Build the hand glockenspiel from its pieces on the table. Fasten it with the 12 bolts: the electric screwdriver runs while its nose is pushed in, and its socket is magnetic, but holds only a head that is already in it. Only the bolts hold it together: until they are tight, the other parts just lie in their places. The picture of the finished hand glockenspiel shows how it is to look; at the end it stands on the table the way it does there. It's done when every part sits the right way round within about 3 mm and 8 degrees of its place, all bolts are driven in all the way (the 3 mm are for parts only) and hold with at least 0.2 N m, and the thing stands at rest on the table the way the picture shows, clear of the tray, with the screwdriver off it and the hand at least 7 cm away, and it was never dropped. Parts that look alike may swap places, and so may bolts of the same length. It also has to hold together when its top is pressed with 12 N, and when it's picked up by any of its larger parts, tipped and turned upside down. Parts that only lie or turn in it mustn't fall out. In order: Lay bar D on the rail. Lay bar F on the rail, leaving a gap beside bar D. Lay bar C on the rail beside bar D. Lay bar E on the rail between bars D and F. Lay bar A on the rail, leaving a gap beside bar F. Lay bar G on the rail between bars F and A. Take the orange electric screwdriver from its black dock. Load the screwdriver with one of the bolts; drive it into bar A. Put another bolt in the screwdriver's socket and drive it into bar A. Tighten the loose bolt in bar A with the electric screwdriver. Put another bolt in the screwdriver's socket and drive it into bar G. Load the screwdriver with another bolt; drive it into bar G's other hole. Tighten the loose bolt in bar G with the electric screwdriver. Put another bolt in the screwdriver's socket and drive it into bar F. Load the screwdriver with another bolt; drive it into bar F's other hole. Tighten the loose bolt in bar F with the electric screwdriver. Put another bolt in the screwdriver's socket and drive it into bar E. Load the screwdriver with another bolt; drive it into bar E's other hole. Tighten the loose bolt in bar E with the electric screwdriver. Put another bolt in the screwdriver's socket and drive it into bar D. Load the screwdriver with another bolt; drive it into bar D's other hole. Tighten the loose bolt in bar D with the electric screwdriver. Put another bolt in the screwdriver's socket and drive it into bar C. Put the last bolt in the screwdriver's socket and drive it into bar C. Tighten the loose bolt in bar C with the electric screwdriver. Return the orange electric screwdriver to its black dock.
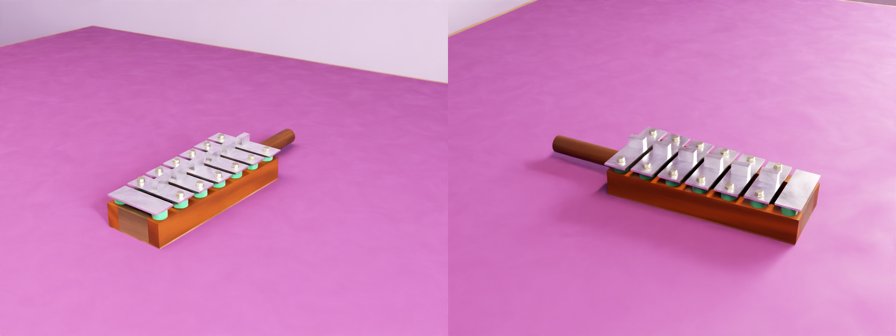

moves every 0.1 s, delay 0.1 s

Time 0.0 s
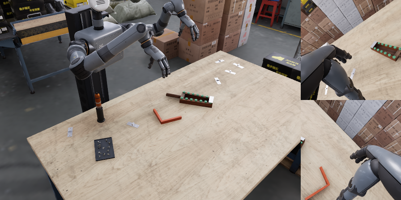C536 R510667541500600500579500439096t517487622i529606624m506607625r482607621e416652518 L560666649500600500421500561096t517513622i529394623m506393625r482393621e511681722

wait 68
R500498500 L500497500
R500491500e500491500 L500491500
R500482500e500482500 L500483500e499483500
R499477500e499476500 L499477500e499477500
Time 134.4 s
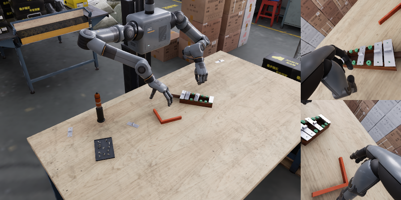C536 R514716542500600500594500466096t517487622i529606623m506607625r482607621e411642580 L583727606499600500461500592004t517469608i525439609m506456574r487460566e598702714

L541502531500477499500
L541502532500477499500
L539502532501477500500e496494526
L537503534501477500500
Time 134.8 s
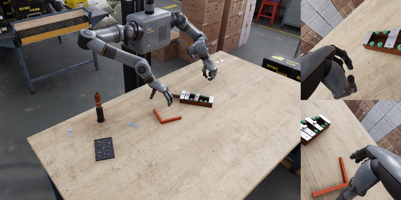C536 R514716542500600500594500466096t517487622i529606623m506607625r482607621e411642580 L601728620500600500432500573004t517469608i525439609m506456574r487460566e596700727

L535503537500476499500
L533502540500476499500
L530502542501477500500
L527502544501477500500e489493526
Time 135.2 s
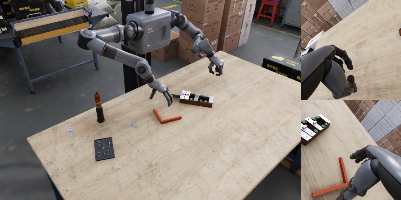C536 R514716542500600500594500466096t517487622i529606623m506607625r482607621e411642580 L615729637500600499411500545004t517469608i525439609m506456574r487460566e591698739

L525502545501477500500
L522502546501478500500
L520503547501478499500
L517503548501478499500
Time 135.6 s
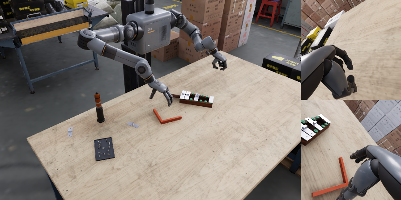C536 R514716542500600500594500466096t517487622i529606623m506607625r482607621e411642580 L625730658500600500401500512004t517469608i525439609m506456574r487460566e584696750

L514502549501479500500
L511502550500480500500e476495522
L509503551500480500500
L509503551501480500500
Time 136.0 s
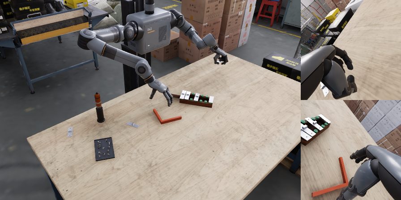C536 R514717542500600500594500466096t517487622i529606623m506607625r482607621e411642580 L630731680500600499402500481004t517469608i525439609m506456574r487460566e573694760

L509503551501480500500
L509503551501480500500e475498513
L509503551501480500500
L509503551501480500500
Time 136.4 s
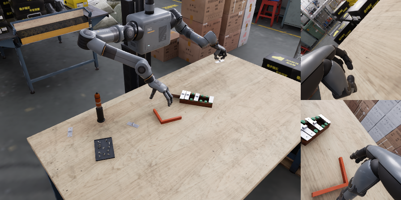C536 R514716542500600500594500466096t517487622i529606623m506607625r482607621e411642580 L634732702500600499412500453004t517469608i525439609m506456574r487460566e561694765

L509503549501480500500e481500505
L508503544501482500500
L506503538500485500500
L504502529500489500500
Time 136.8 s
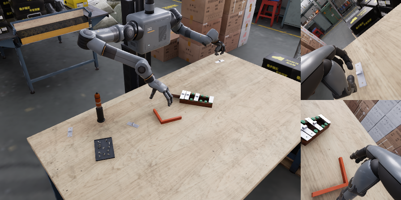C536 R514716542500600500594500466096t517487622i529606623m506607625r482607621e411642580 L638733722500600499428500431004t517469608i525439609m506456574r487460566e553694767

L503501520501492500500
L502500511501495500500
hold
hold
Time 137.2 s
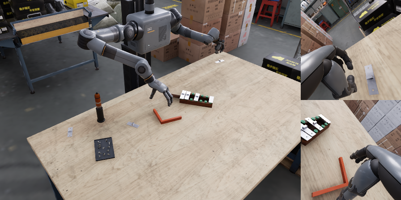C536 R514716542500600500594500466096t517487622i529606623m506607625r482607621e411642580 L639733727500600500433500425004t517469608i525439609m506456574r487460566e552695767

hold
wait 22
L501502499
L502507496
L504513493e508502498
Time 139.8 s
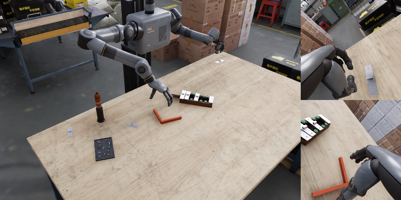C536 R514716542500600500594500466096t517487622i529606623m506607625r482607621e411642580 L639734727500600500433500425004t517469608i525439609m506456574r487460566e553695766

L507520490
L507523490500499500500
L505522492
L503519496
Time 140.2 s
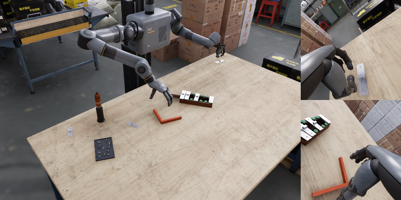C536 R514716542500600500594500466096t517487622i529606623m506607625r482607621e411642580 L642743723500600500434500425004t517469608i525439609m506456574r487460566e557698764

L501514498
L500510500
L500508500
L499506500
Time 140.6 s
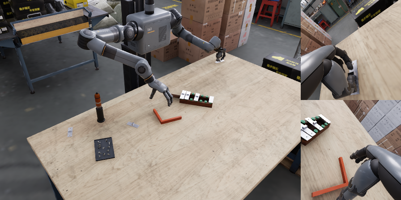C536 R514716542500600500594500466096t517487622i529606623m506607625r482607621e411642580 L642749722500600500434500425004t517469608i525439609m506456574r487460566e556699763

L499503500
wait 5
Lt501500500
hold
L500500500
L500499500t500498500i500502500e502496502
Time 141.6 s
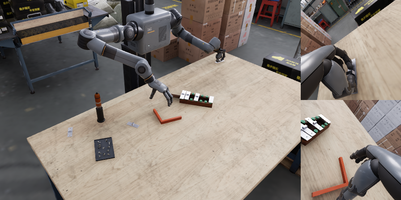C536 R514716542500600500594500466096t517487622i529606623m506607625r482607621e411642580 L642750722500600500434500425004t518469607i525439609m506456574r487460566e556699763

Lt500495500i500505500
hold
Li500505500
Lt499500500i500505500
